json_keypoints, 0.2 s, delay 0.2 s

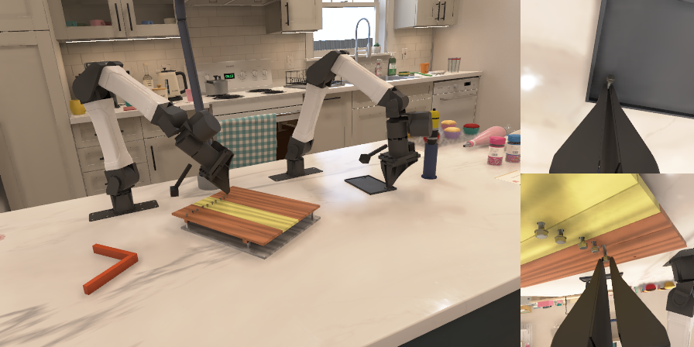R 236 -29 62, -1 69 -72, -100 -3 -2, 6. L 361 458 16, 2 13 -99, -99 11 0, 2. Camera 1169 -317 412, -88 38 -30, 41 91 -7
{"right": {"points": [237.1, -112.0, 148.6, 249.0, -28.3, 62.4, 222.8, -29.2, 61.9]}, "left": {"points": [358.9, 441.9, 134.9, 350.1, 459.2, 15.9, 371.9, 456.9, 16.0]}}

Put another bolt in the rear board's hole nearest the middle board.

{"right": {"points": [237.7, -111.4, 144.9, 248.6, -27.7, 58.7, 224.2, -28.6, 58.3]}, "left": {"points": [359.0, 441.9, 134.9, 351.1, 459.1, 16.0, 370.9, 457.0, 16.0]}}
